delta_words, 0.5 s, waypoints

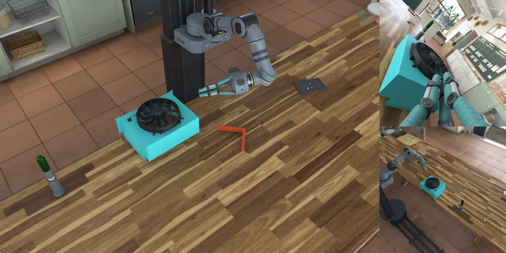R 13 989 1148, -97 11 -21, -10 -99 -2, 8. Base. Camera 1205, -3 72 69, 100 4 0

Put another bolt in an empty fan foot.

R right 0 close 2 B500478500
